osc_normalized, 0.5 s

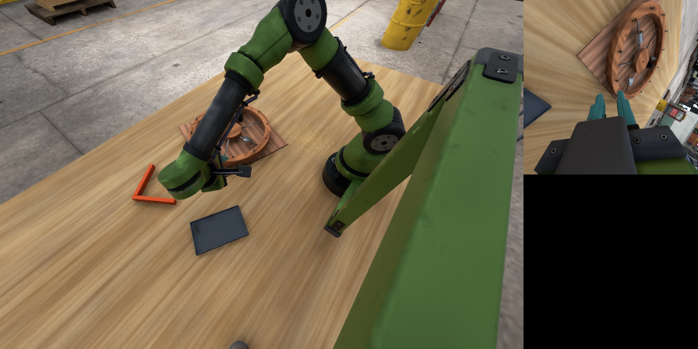R 299 261 107, 31 -60 -74, 61 -47 64, 24. Camera 23 444 534, 34 -44 -83, -79 -61 0

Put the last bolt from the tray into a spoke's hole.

[-0.038, 0.197, -0.007, -0.170, 0.220, 0.483, 0.49]
